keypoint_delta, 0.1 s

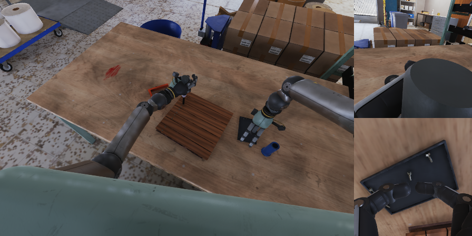R 397 735 373, -3 100 -4, -61 -5 -79, 5, tips 0 -12 129, 23 103 129, 0 11 131, -23 102 129. L 86 574 595, 74 -2 68, 68 -3 -74, 0, tips 0 -2 137, 23 31 53, 0 17 78, -23 34 48. Base. Camera 767, 0 86 52, 100 0 0

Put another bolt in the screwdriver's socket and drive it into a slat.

R500500500503500504497500497t500499500i500500500m500501500r500500500 L500506499500498500500497500t500497499i498459467m502472441r502454471 B500500500
